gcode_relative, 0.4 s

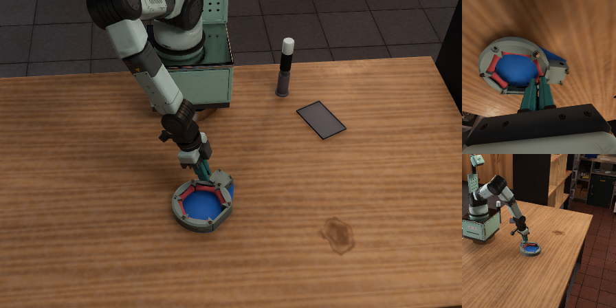R 387 14 87, 12 30 -95, -90 43 2, 8. Camera 1486 -98 1429, -65 11 -75, 12 99 4

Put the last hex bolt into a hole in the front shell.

G91 G1 X23.4 Y-74.4 Z-3.0 A5.2 B-4.2 C-6.8 S0.4
